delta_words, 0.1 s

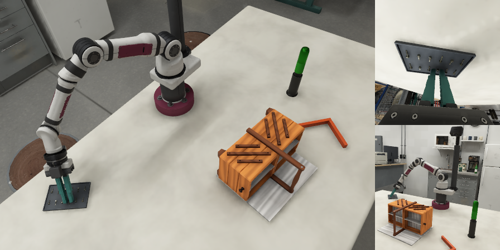R -459 902 426, 8 83 -55, 99 0 14, 10. Camera 921, -5 78 63, 100 6 0

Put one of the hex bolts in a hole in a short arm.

R right 0 tipaway 0 open 1
